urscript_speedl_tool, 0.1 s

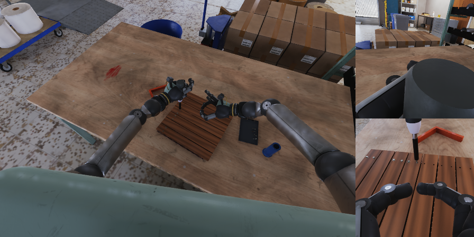R 117 664 455, -87 40 29, 32 0 95, 5, tips 0 -12 129, 23 103 129, 0 10 131, -23 101 131. L 60 558 552, 74 -4 67, 67 -3 -74, 0, tips 0 -1 138, 23 31 53, 0 17 78, -23 34 49. Base. Camera 767, 0 86 52, 100 0 0

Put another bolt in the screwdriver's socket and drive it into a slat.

speedl(in_tool([0.000, 0.000, 0.000, 0.00, 0.00, 0.00]), a=5) # right
rq_move(245) # right
set_thumb([0.000, 0.000, 0.000]) # right
set_index([0.000, 0.000, 0.000]) # right
set_middle([0.000, 0.000, 0.000]) # right
set_ring([0.000, 0.000, 0.000]) # right
speedl(in_tool([-0.008, 0.003, 0.015, 0.00, 0.00, 0.00]), a=5) # left
rq_move(255) # left
set_thumb([0.000, -0.014, -0.002]) # left
set_index([0.000, 0.000, 0.000]) # left
set_middle([0.000, 0.010, 0.000]) # left
set_ring([0.000, 0.000, 0.000]) # left
set_base([0.000, 0.000, 0.00])
